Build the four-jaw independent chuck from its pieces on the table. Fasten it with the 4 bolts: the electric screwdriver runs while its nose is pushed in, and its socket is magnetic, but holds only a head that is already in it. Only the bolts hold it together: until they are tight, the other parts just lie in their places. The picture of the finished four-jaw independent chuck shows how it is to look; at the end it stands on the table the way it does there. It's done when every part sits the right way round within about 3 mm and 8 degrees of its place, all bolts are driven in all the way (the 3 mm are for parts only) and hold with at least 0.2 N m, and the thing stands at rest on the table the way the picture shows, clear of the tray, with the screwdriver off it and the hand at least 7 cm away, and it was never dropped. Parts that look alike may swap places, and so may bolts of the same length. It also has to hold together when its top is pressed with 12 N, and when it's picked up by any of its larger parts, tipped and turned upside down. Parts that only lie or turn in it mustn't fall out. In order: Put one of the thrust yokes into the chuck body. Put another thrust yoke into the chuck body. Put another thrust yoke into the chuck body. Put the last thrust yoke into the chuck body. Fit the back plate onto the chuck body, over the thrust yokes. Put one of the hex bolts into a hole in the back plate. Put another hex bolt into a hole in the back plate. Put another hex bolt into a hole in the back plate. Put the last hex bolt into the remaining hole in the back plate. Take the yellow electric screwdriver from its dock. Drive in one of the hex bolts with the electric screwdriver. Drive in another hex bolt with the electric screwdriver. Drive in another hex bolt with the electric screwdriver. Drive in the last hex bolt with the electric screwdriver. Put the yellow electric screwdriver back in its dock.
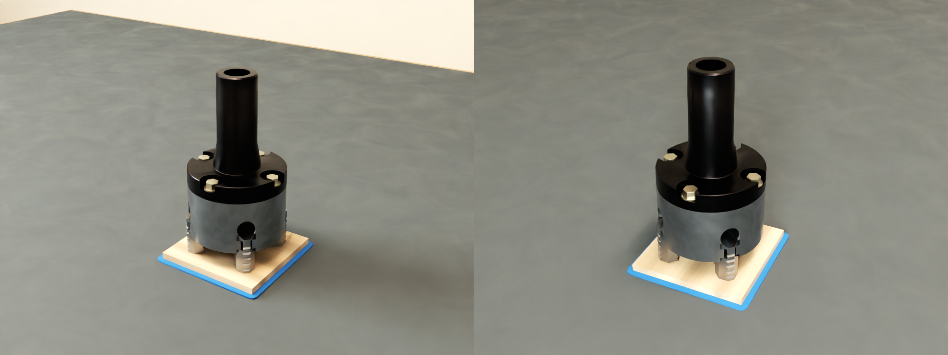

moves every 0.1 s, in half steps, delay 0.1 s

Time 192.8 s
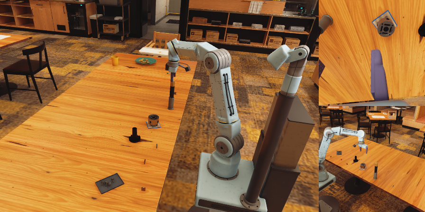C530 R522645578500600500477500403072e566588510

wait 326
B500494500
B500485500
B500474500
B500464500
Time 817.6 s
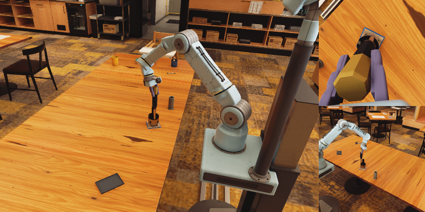C530 R496665564528593475434500425030e530573529

hold
hold
hold
R500504500
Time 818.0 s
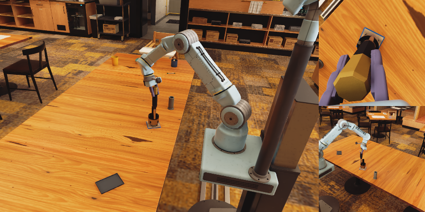C530 R496665564528593475434500425030e530573529

R500496500
R500484500
R500474500
R489466500
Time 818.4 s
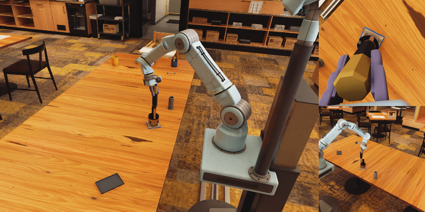C530 R496663563528593475434500425030e531572528

R477470500501500503500
R468486505
R468498518502500501500
R473504526
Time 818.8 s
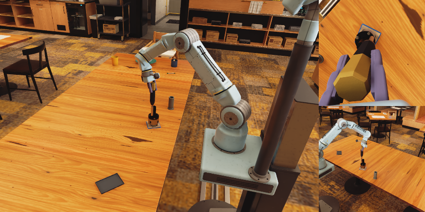C530 R491658564527593476434500425030e530572527

R485504524
R496502518
R499500508
hold
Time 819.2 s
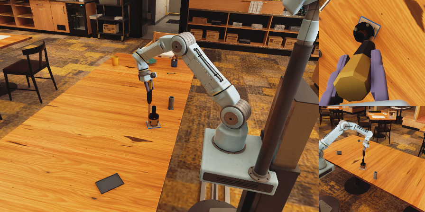C530 R488659569527593476434500425030e528576530

hold
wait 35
R500500500
R502504501
R502510501
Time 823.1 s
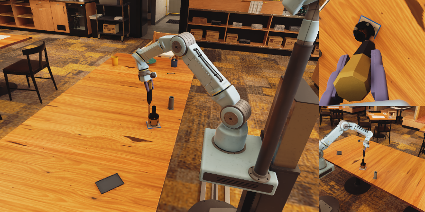C530 R488659569527593476434500425030e528576530

R502512501
R500512500
R500510500
R500512500
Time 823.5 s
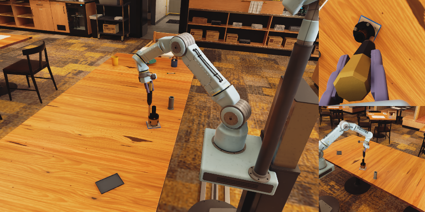C530 R488662569527593476434500425030e527577531

R499514502
hold
hold
R502508501
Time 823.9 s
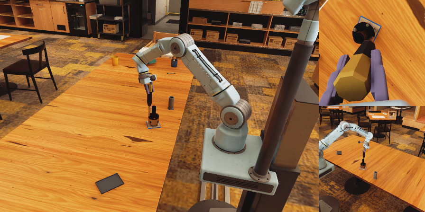C530 R488663569527593476434500425030e526578532

R502510501
R499510502
R499510502
hold
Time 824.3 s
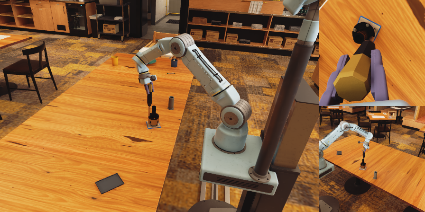C530 R488663569527593476434500425030e526578532

R502510501
hold
R499510502
R499510502
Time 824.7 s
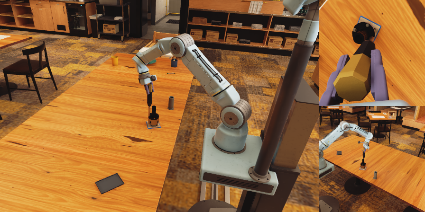C530 R488664569527593476434500425030e526578532

hold
R502512501
hold
hold
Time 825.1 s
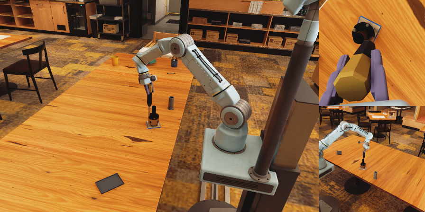C530 R488664569527593476434500425030e526579532

R499510502
hold
hold
R502510501
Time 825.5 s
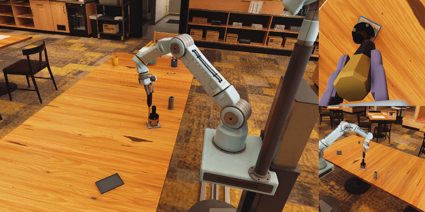C530 R488664569527593476434500425030e526579532

R502512501
hold
R499510502
hold
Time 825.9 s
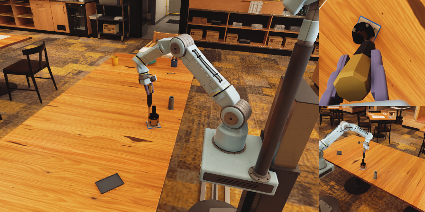C530 R488664569527593476434500425030e526579532

R499510502
R502512501
hold
hold
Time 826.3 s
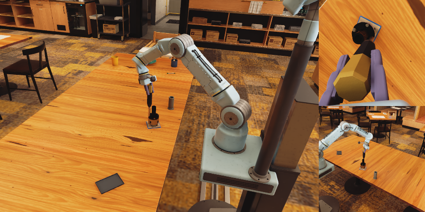C530 R488665569527593476434500425030e526579532

hold
hold
R499512502
hold
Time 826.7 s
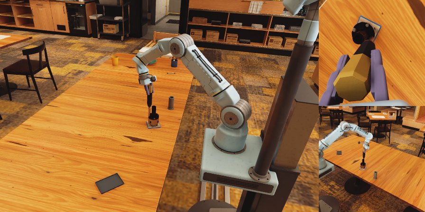C530 R488665569527593476434500425030e526579532

hold
hold
hold
hold
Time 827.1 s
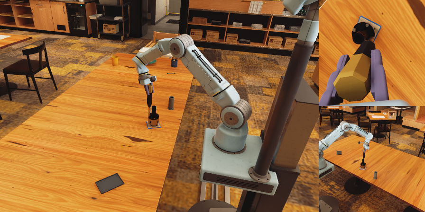C530 R488665569527593476434500425030e526579532

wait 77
R502508501
R502502501
R501492503
R501482503
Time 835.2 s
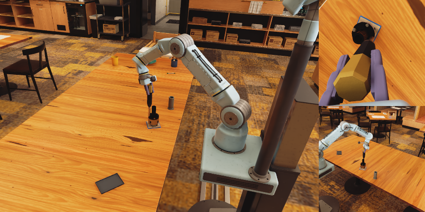C530 R488664569527593476434500425030e526579532

R503474499
R503464491
R508474479
R517488472
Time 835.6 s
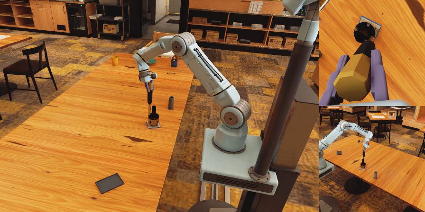C530 R488659568527593477434500425030e528576530

R529494474
R540494483
R545498500
R543500516
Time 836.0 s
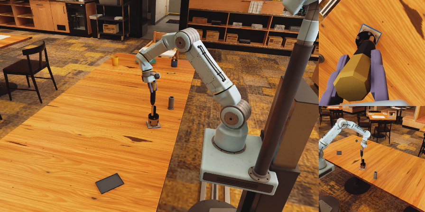C530 R494658563527593476434500425030e532570526

R535500528
R524502534
R512502532
R504502525
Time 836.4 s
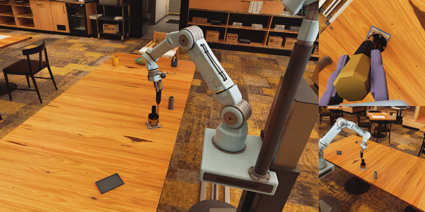C530 R502658568527593476434500425030e535569529

R499502515
hold
hold
hold
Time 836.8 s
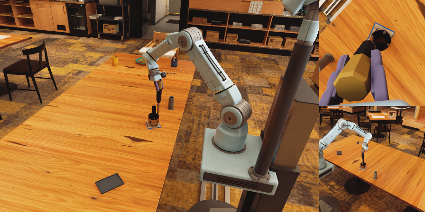C530 R502659572527593476434500425030e535570531

hold
R500498500
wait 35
R501504498
R501508498
R501510498
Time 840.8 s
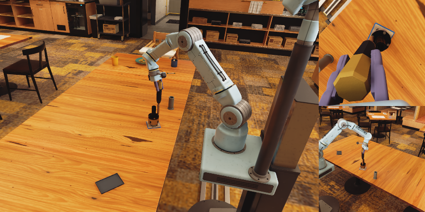C530 R502660572527593476434500425030e535570531

R500512500
R500512500
R500512500
R500512500
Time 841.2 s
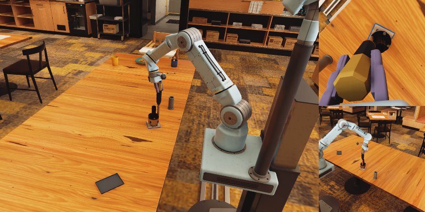C530 R502662571527593476434500425030e534571531

hold
hold
R502506501
R502510501
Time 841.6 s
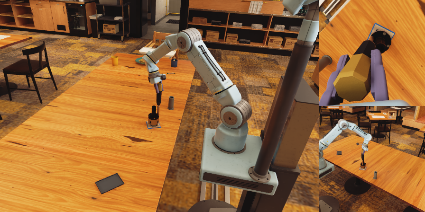C530 R502663571527593476434500425030e534572532

hold
R500508500
R500510500
hold
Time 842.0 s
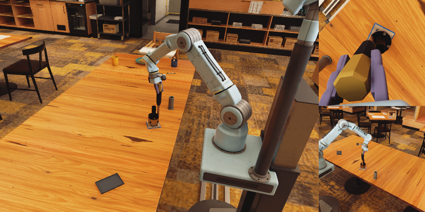C530 R502663571527593476434500425030e534572532

hold
R502510501
hold
R499510502
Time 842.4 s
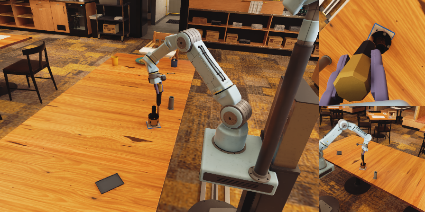C530 R502664571527593476434500425030e534572532

hold
R500510500
R502510501
R502510501
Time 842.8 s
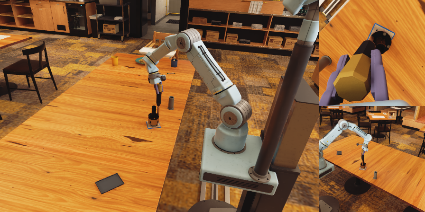C530 R502664571527593476434500425030e533572532

hold
R500512500
hold
hold
